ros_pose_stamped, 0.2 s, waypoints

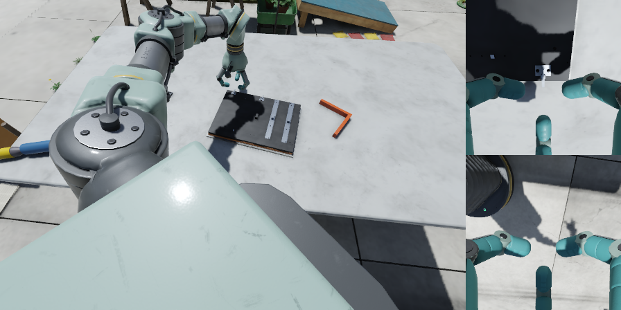R 385 -342 1028, 0 0 -100, 36 -93 0, 30, tips 0 -23 133, 20 12 133, -20 12 132. L 512 571 809, 0 0 -100, -89 45 0, 43, tips 0 30 134, 26 -14 132, -25 -14 133. Base. Head 50 59. Camera 69 53 1374, 33 40 -85, 77 -64 0
right_pose: {position: {x: 0.3853, y: -0.3425, z: 1.0283}, orientation: {x: 0.984, y: 0.181, z: -0.003, w: 0.001}}
right_gripper: {position: 0.0301}
right_thumb: {thumb_x: 0.0000, thumb_y: -0.0232, thumb_z: 0.1325}
right_index: {index_x: 0.0200, index_y: 0.0117, index_z: 0.1328}
right_middle: {middle_x: -0.0196, middle_y: 0.0117, middle_z: 0.1325}
left_pose: {position: {x: 0.5117, y: 0.5713, z: 0.8088}, orientation: {x: -0.525, y: 0.851, z: 0.000, w: 0.001}}
left_gripper: {position: 0.0430}
left_thumb: {thumb_x: 0.0000, thumb_y: 0.0298, thumb_z: 0.1336}
left_index: {index_x: 0.0256, index_y: -0.0145, index_z: 0.1323}
left_middle: {middle_x: -0.0254, middle_y: -0.0145, middle_z: 0.1326}
base: {forward: 0.0000, left: 0.0000, turn_left: 0.000}
head: {pan: 0.874, tilt: 1.021}

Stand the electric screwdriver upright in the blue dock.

right_pose: {position: {x: 0.3855, y: -0.3424, z: 1.0282}, orientation: {x: 0.984, y: 0.180, z: -0.002, w: 0.002}}
right_gripper: {position: 0.0300}
right_index: {index_x: 0.0197, index_y: 0.0116, index_z: 0.1327}
right_middle: {middle_x: -0.0196, middle_y: 0.0118, middle_z: 0.1324}
left_pose: {position: {x: 0.5121, y: 0.5712, z: 0.8128}, orientation: {x: -0.525, y: 0.851, z: 0.001, w: 0.001}}
left_gripper: {position: 0.0442}
left_thumb: {thumb_x: 0.0000, thumb_y: 0.0304, thumb_z: 0.1328}
left_index: {index_x: 0.0264, index_y: -0.0148, index_z: 0.1323}
left_middle: {middle_x: -0.0260, middle_y: -0.0150, middle_z: 0.1325}
base: {forward: -0.0001, left: 0.0001, turn_left: 0.000}
